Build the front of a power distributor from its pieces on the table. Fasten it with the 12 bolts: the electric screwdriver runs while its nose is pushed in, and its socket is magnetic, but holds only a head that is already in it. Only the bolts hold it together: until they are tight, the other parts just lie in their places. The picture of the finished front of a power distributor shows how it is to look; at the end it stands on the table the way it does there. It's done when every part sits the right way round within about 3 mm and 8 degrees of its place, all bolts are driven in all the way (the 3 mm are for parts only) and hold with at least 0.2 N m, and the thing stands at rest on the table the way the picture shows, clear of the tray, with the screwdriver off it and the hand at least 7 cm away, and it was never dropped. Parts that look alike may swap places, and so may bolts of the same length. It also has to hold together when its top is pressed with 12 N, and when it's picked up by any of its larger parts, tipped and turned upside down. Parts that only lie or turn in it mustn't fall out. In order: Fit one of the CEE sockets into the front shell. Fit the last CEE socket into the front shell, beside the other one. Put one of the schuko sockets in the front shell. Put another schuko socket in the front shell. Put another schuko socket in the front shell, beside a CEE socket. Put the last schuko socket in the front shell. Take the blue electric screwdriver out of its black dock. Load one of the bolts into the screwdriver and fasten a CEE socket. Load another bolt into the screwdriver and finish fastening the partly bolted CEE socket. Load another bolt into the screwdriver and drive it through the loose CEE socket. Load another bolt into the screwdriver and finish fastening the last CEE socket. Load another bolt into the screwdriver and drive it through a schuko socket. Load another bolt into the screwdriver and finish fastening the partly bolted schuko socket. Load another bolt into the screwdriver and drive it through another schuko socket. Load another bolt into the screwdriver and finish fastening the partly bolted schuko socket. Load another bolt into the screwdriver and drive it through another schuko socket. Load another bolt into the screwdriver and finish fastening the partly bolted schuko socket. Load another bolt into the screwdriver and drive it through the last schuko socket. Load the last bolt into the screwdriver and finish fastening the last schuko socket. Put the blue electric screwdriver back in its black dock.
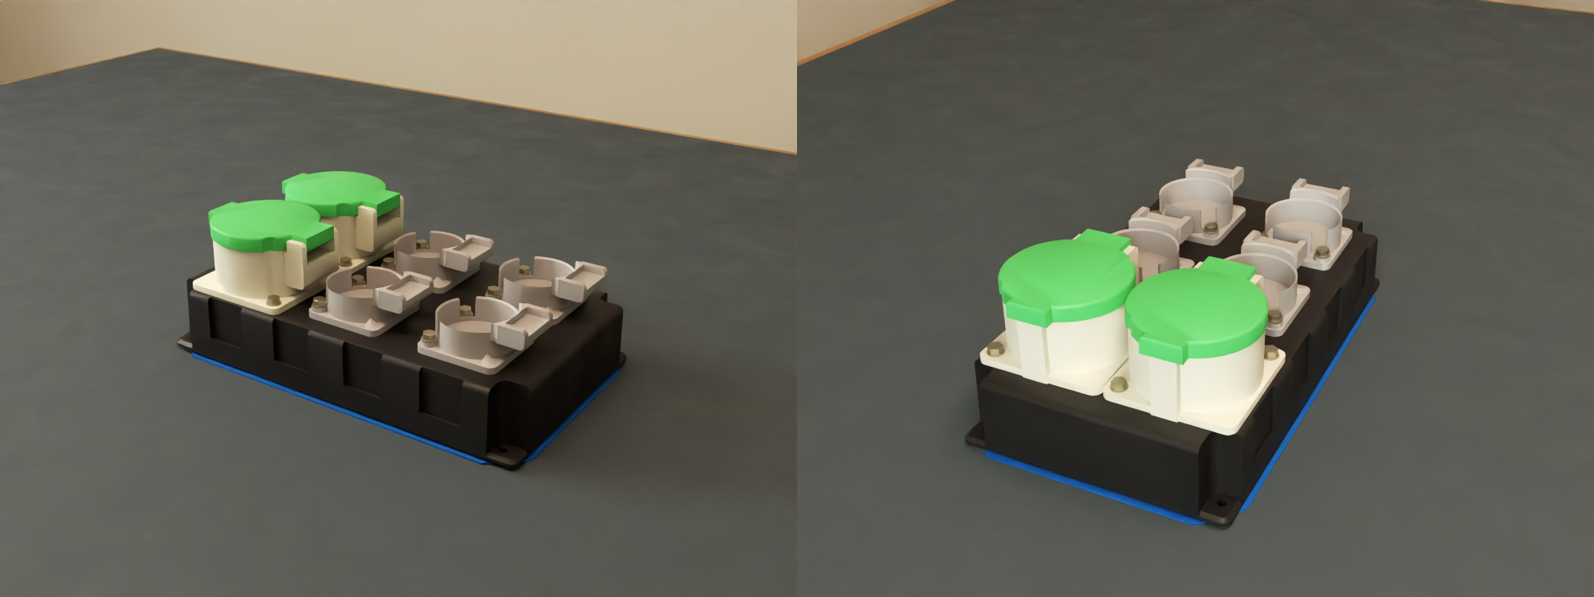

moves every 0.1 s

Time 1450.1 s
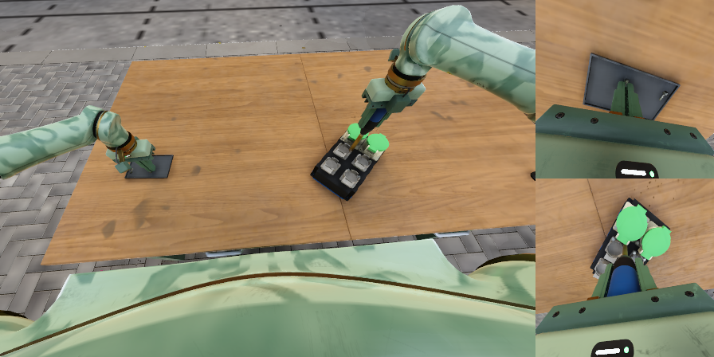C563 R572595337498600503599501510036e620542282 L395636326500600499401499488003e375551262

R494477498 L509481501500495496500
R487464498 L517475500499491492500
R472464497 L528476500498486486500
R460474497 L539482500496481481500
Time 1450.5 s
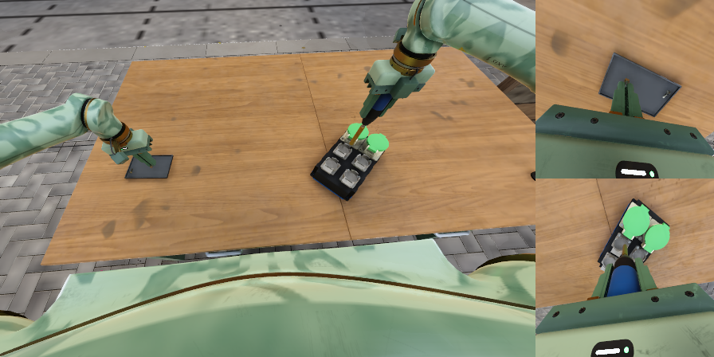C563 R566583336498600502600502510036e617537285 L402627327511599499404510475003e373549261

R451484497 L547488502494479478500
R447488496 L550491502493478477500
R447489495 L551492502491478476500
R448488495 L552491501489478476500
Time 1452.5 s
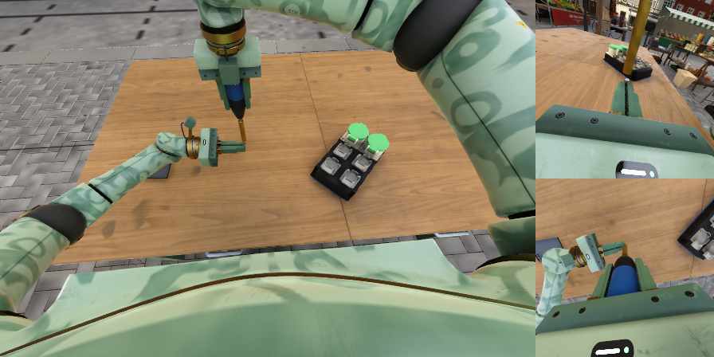C563 R482572330499600502600501510036e551525310 L481611329599510509509500400003e396584261

hold
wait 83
R500500498
R500503497
R500506496
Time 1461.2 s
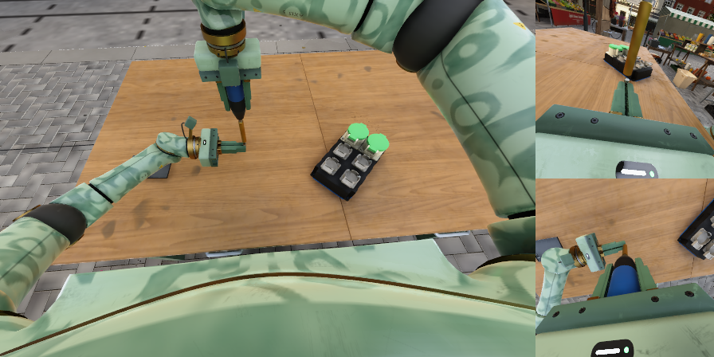C563 R482573329499600502600501510036e551525310 L481611329599511508509500400003e396584261

R500506497
R500504498
R500503499
R500504499 L500498499
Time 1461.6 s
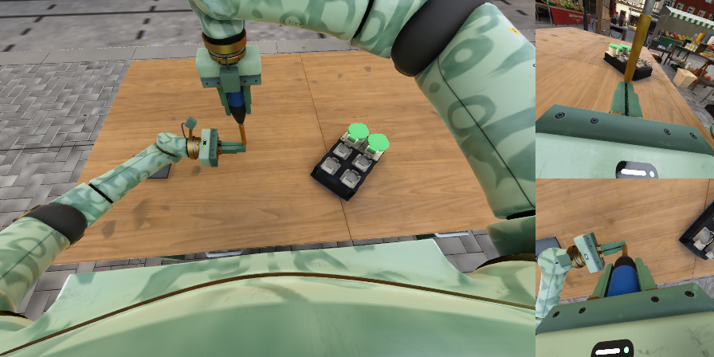C563 R482575329499600502600501510036e552527310 L481611329599511508509500400003e396584261

R500506499
R500506499
R501506499
R501505499
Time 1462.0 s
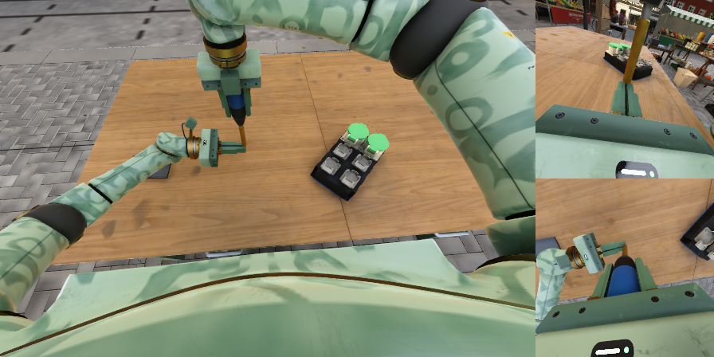C563 R482577329499600502600501510036e552528310 L481611329599511508508500400003e396583261

hold
hold
hold
hold
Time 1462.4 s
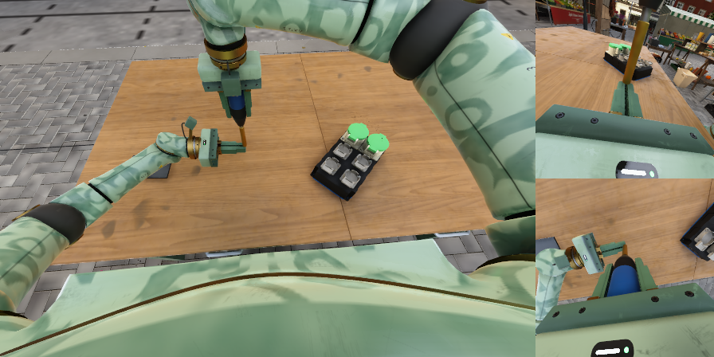C563 R482577329499600502599501510036e552528310 L481611329599511508508500400003e396583262

hold
hold
hold
R500500499
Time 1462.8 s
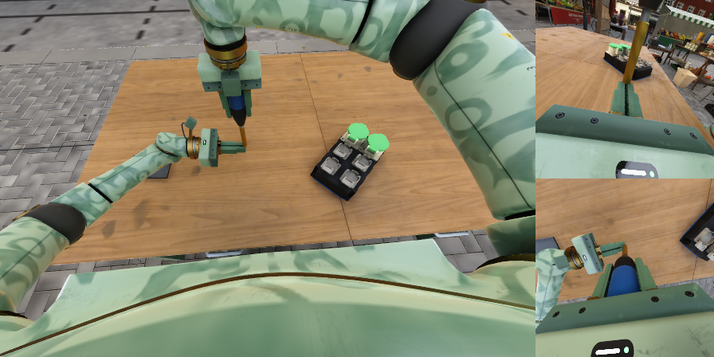C563 R482577329499600502599501510036e552528310 L481611329599511508508500400003e396583262

R499497500
R499497500
hold
hold
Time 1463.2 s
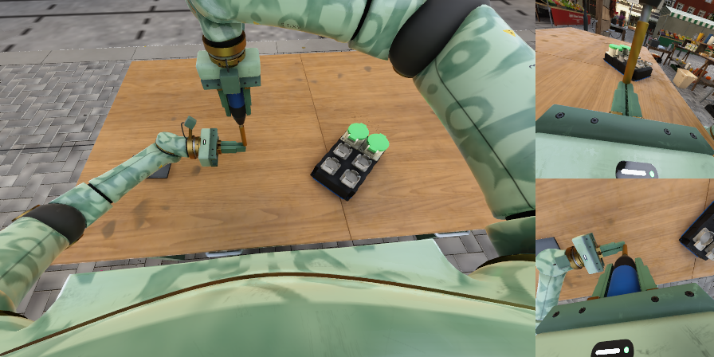C563 R482576329500600502600500510036e551527310 L481611329599511508509500400002e396583261

hold
hold
hold
hold
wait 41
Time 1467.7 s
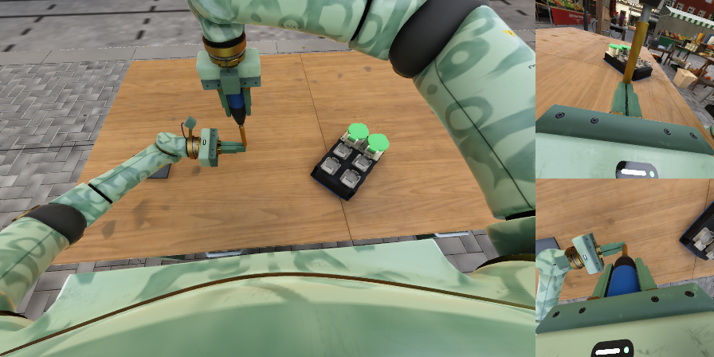C563 R482577329499600502600500510036e551527310 L481611329599511508509500400002e396583261

L501499500500500500514
hold
hold
hold
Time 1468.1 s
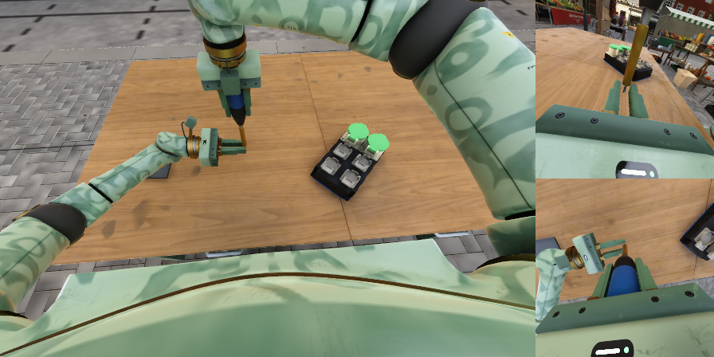C563 R482577329499600502600501510036e551528310 L482610329599511508509500400016e396583262

hold
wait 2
R500497499 L495500499
R500496499 L488500498499500500500
R501495499 L478500498494498501500
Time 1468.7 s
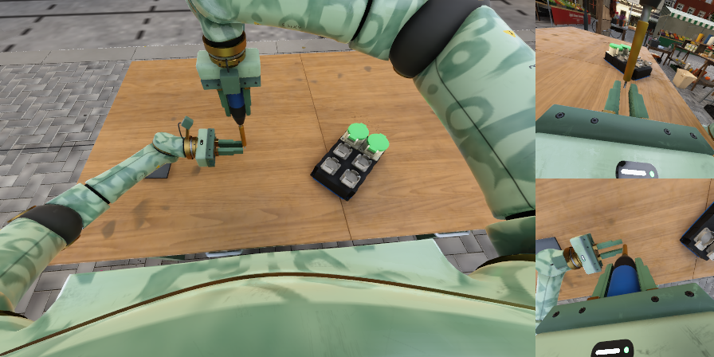C563 R482576329499600502600501510036e551527310 L479611329599511508509499400016e395583261

R503493498 L468500499486496503500
R506492498 L466501499478494505500
R508491498 L470503499471492506500
R511492499 L474505499466490506500
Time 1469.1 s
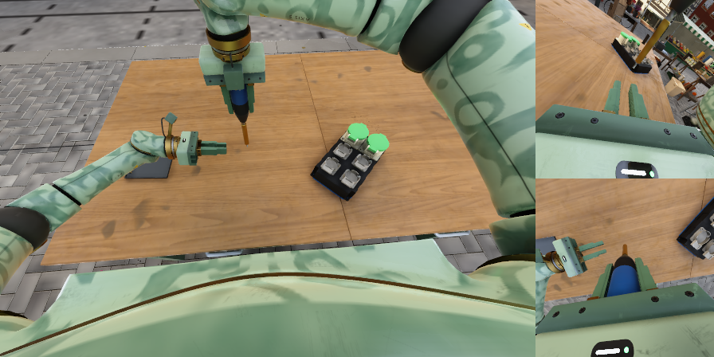C563 R484573328499600502600501510036e554525310 L465612328597522513520465409016e387577258

R515492499 L475505499465489507500e482476500
R518495499 L475504499465489506500
R522497498e520502500 L475503499465488506500
R524500498 L475504499466486505500
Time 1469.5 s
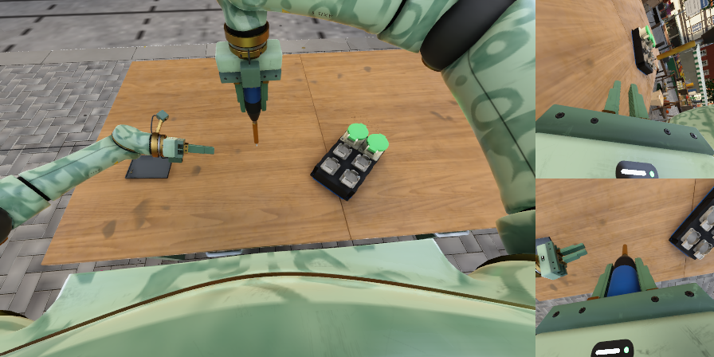C563 R491573328499600502600501510036e561525311 L455614328592535514536432436016e380568258

R525501499 L476504500467483505500
R525501499 L476505500469481505500
R524501499 L476503500470479504500
R523502499 L475503500471477503500
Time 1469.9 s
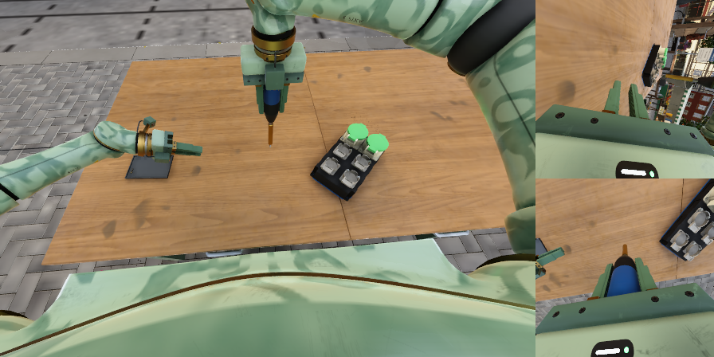C563 R503574328499600502600501510036e571526310 L444616327584550520552415492016e375561255

R523502500 L475504499473475503500
R523501500 L474504499474474504500
R524501499 L474504499474473504497
R524500499e521505495 L473504499474472503507
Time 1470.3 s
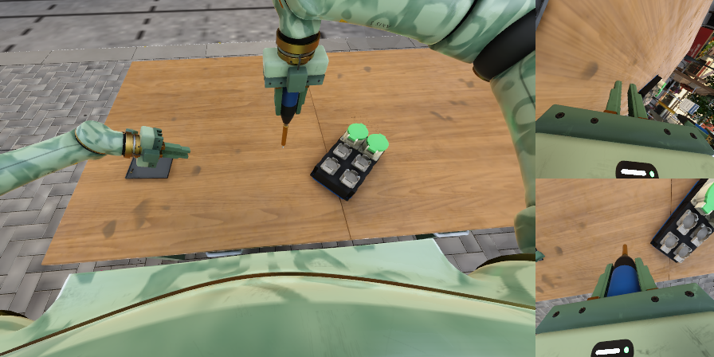C563 R513575328499600502600501510036e580527308 L433617327572564529549425543013e370553252

R524500500 L473504498475473503497
R523500500 L474504499475473504500e495481500
R523500500 L474503499475472504500
R524501499 L473503498474472504500
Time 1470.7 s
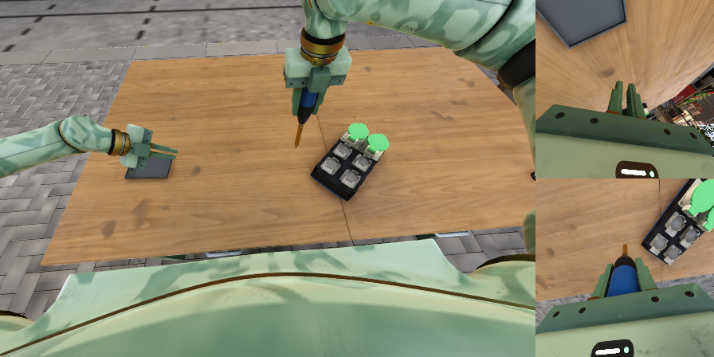C563 R521575328499600502600501510036e589529305 L424618327558576530530446578009e368545251

R524502499 L472505497474473504500
R524502499 L473505497475473504500
R523501500 L474504497475472504500
R523501500 L474503497476471504500
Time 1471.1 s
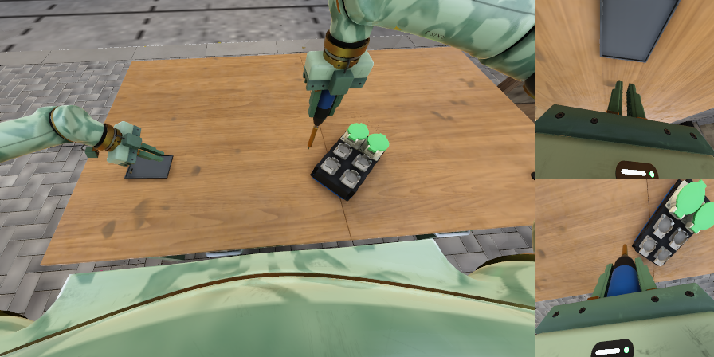C563 R532576328499600502600501510036e598530301 L411620326542589519491484598009e368542253

R523501499 L475502497478470504500
R523501499 L474502497480468505500
R523500499 L473502498482468506500
R522502499 L472503498485467506500
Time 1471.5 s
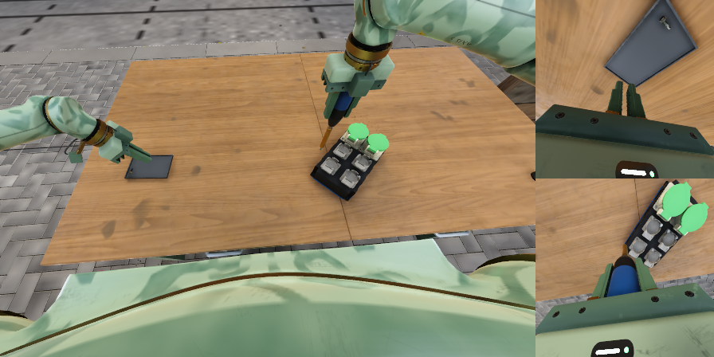C563 R542577328499600502600501510036e605531296 L400621326529595509447508585009e369539256

R521504499 L472503499487466507500e502493504
R518506499e512508490 L473503499490465508500
R515507500 L473502500491465509500
R512508499 L473502499492465510500
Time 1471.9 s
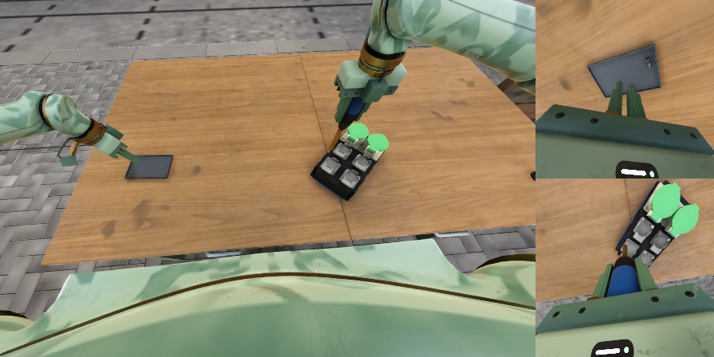C563 R548580328499600502600501510036e611534292 L390622326516598507415510552009e370538257

R509506499 L474501498492465510500
R506506499 L477504497493468509500
R504504499 L479509497495473507500
R502503500 L485512498496482505500
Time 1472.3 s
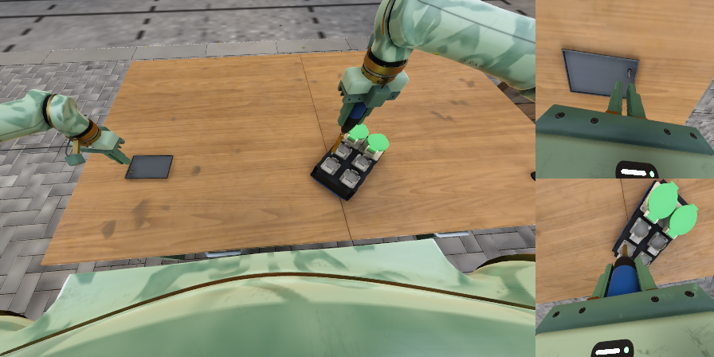C563 R552584328499600502600501510036e613536290 L379625326501600500400501504009e371538260

R500502499 L492511498498491503500
R500501499 L498507499
L500502499500499501500
hold
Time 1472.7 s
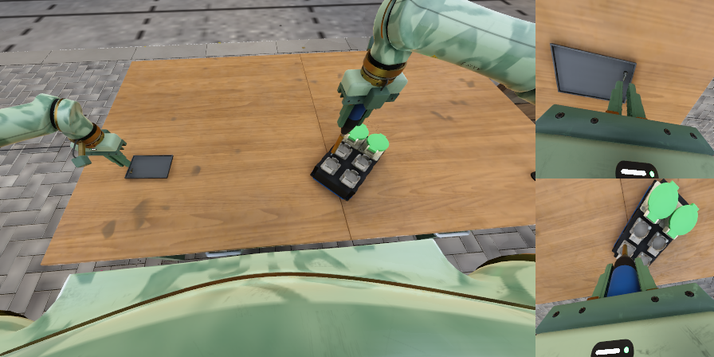C563 R552585328499600502600501510036e613537290 L378628326499600499400499499009e372539261

hold
L500500500
hold
hold
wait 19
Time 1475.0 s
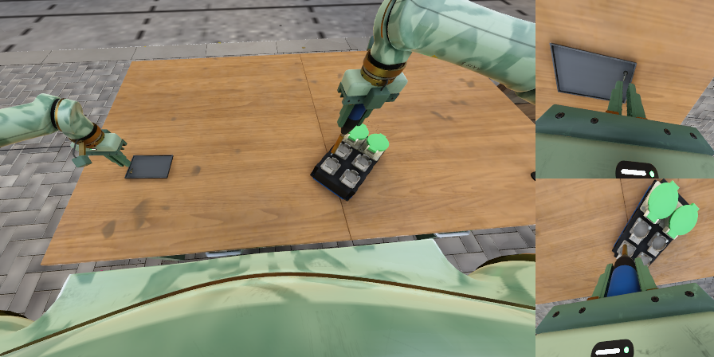C563 R552585328499600502600501510036e613536290 L378628326499600499400499499009e372539261

hold
hold
hold
hold
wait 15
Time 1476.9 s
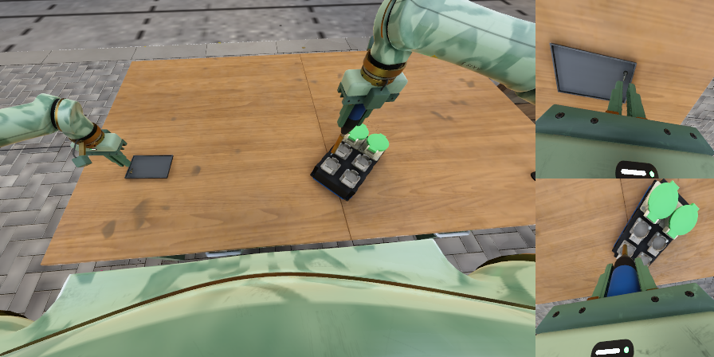C563 R552585328499600502600501510036e613536290 L378628326499600499400499499009e372539261

hold
hold
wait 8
R500499500
R499503500
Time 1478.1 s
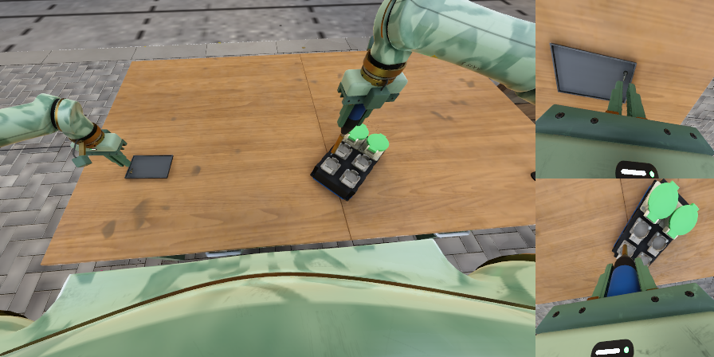C563 R552585328499600502600501510036e613537290 L378628326499600499400499499009e372539261

R499507500
R500509500
R500509500
R500507500
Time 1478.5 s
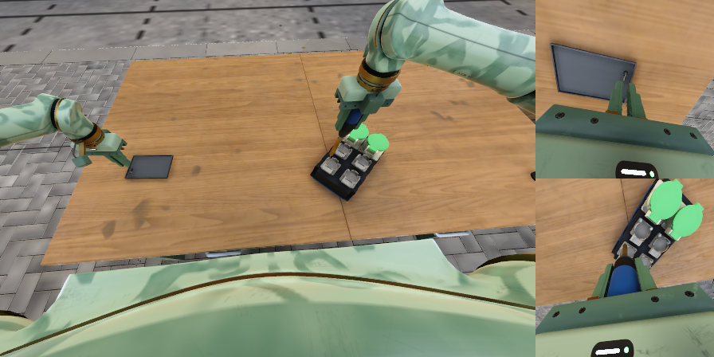C563 R551589328499600502600501510036e613539290 L378628326499600499400499499009e372539261

R500504500
R500503499
R500503499
R500504499
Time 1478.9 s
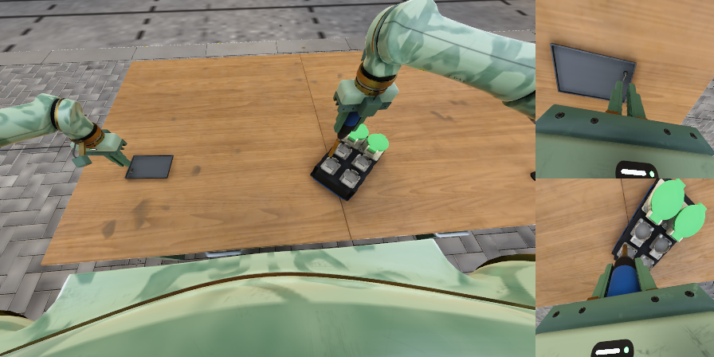C563 R551590329499600502600501510036e613540290 L378628326499600499400499499009e372539262

R500505500
hold
hold
hold
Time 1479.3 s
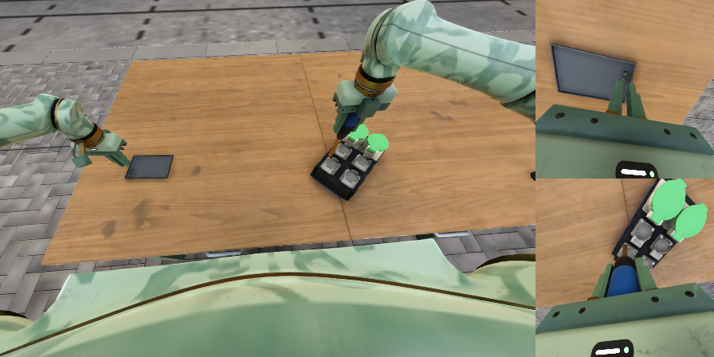C563 R551591329499600502599501510036e613540290 L378628326499600499400499499009e372539262

hold
hold
hold
hold
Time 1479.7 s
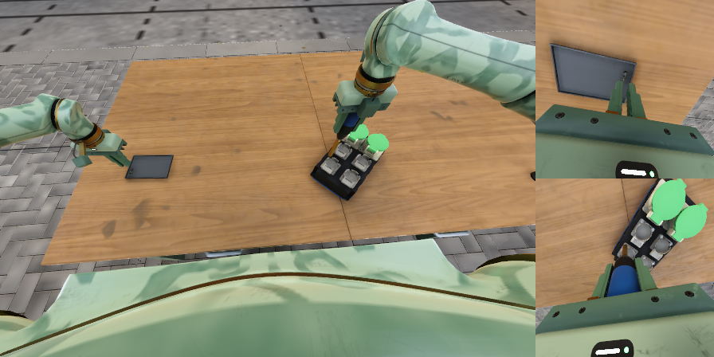C563 R551591329499600502599501510036e612540290 L378628326499600499400499499009e372539262

hold
hold
hold
hold
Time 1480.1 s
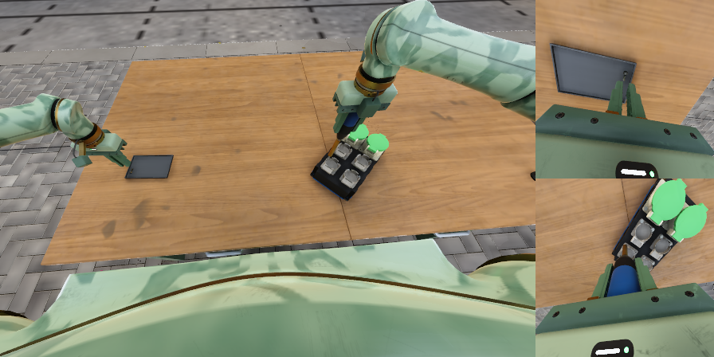C563 R551591329498600502599501510036e613540290 L378628326499600499400499499009e372539262

hold
R500502499
R500502500
R502502500
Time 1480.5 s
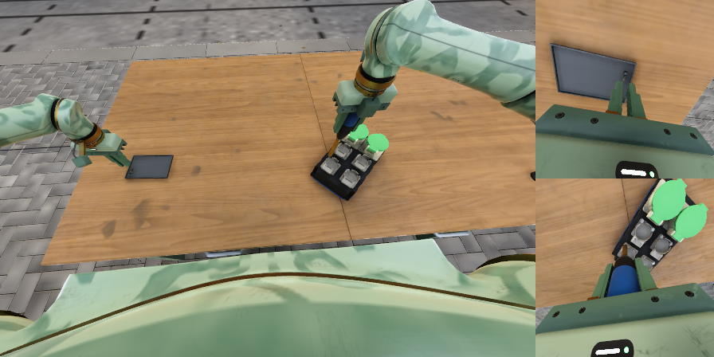C563 R551591329499600502599501510036e612540290 L378628326499600499400499499009e372539262

hold
R502502498
R500502497
hold
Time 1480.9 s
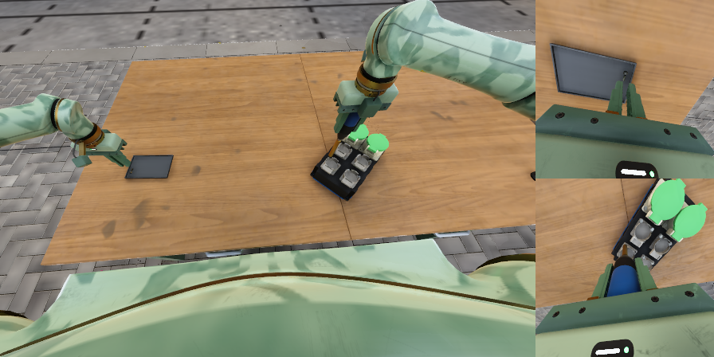C563 R551591329499600502600501510036e613540290 L378628326499600499400499499009e372539262

R499501500
R499499500
R500499499
R500501499
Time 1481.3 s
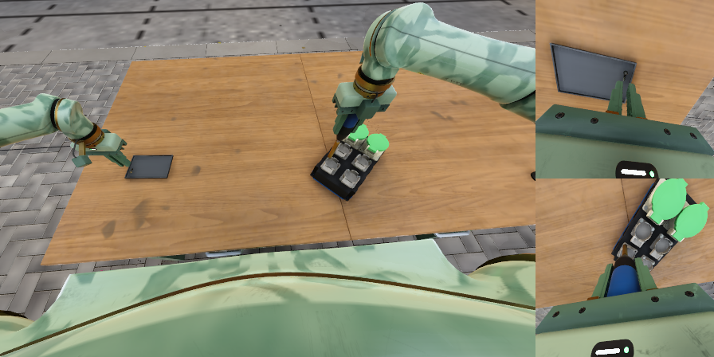C563 R551592328499600502600501510036e613540290 L378628326499600499400499499009e372539261

R500503499
R500503499
R500504499
hold
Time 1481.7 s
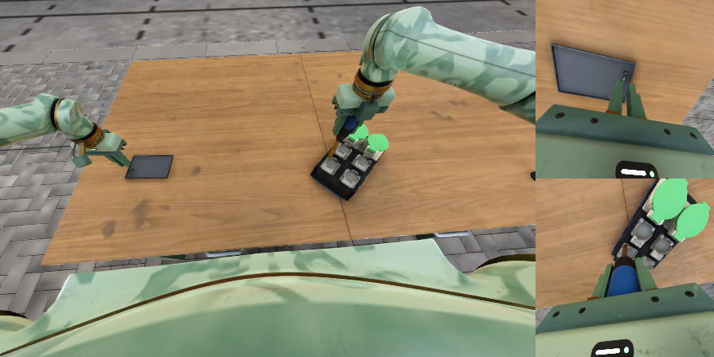C563 R551593329499600502600501510036e613541290 L378628326499600499400499499009e372539262

R500504500500500499500
hold
hold
hold
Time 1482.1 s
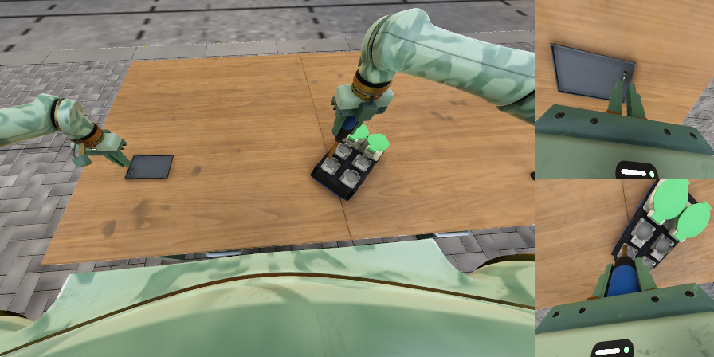C563 R551593329499600502600501510036e612541290 L378628326499600499400499499009e372539262

hold
R500499500500500500500
hold
hold
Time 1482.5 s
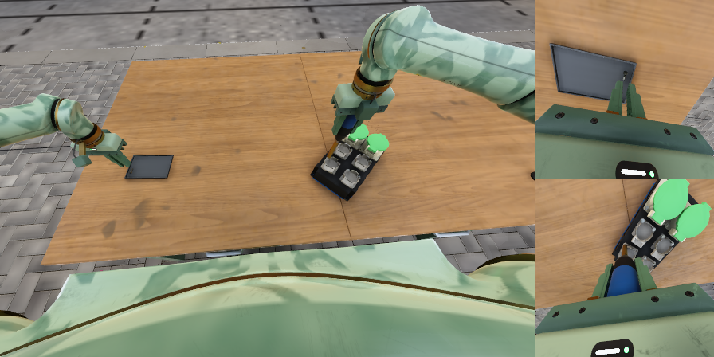C563 R551592329499600502600501510036e612541290 L378628326499600499400499499009e372539261

hold
hold
hold
hold
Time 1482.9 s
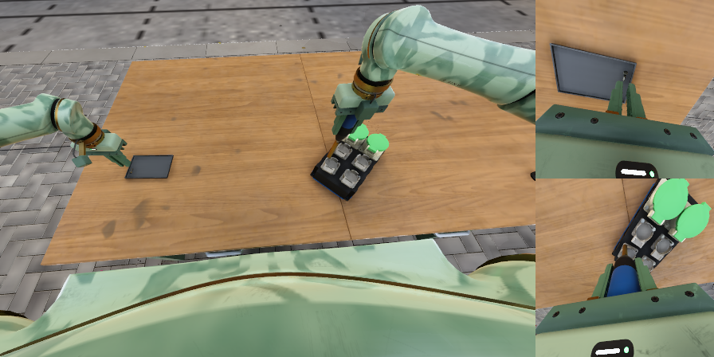C563 R551592329499600502600501510036e612541290 L378628326499600499400499499009e372539262

hold
hold
hold
hold
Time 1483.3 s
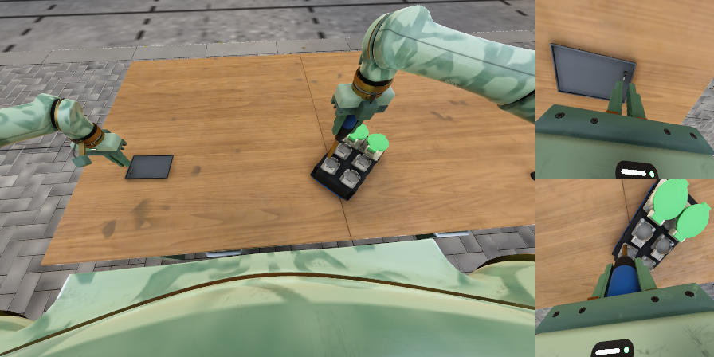C563 R551592329499600502600501510036e612541290 L378628326499600499400499499009e372539262

hold
hold
hold
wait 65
R501502499
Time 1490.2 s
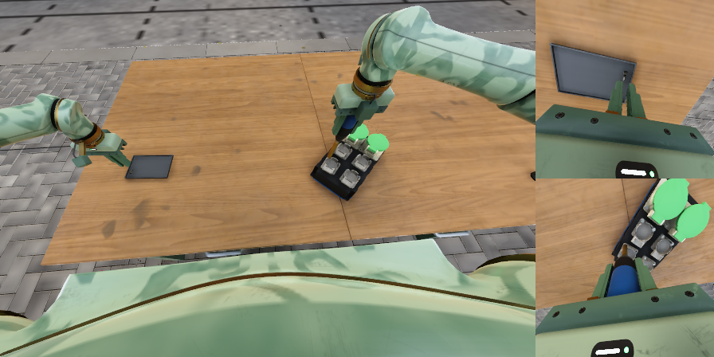C563 R551592329499600502600501510036e612541290 L378628326499600499400499499009e372539261

R503503499
R504503499
R504504499
hold
